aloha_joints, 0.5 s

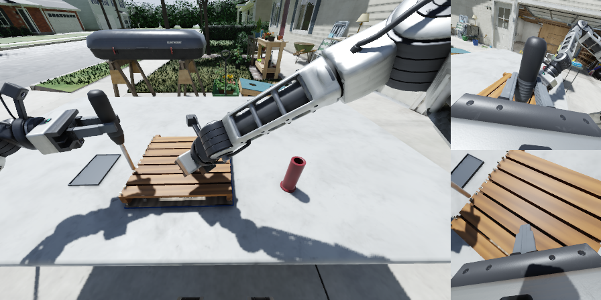R joints 115 3 -125 103 -116 31 75, 453 109 69, 44 46 -78, 73 -69 0, 0. L joints 13 56 7 100 -44 68 -63, 445 271 219, 35 -94 -3, -94 -35 0, 34. Torso joints 281. Base. Head 0 40. Camera 123 0 404, 77 0 -64, 0 -100 0
[0.222, 0.975, 0.124, 1.739, -0.774, 1.190, -1.101, 0.30, 2.016, 0.055, -2.182, 1.799, -2.029, 0.543, 1.316, 0.00, 0.281, 0.000, 0.000, 0.000, 0.001, 0.696]

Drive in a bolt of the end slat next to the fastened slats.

[0.304, 0.954, 0.054, 1.678, -0.792, 1.200, -1.114, 0.21, 1.996, 0.040, -2.196, 1.780, -2.019, 0.537, 1.306, 0.00, 0.280, 0.000, 0.000, 0.000, 0.003, 0.696]
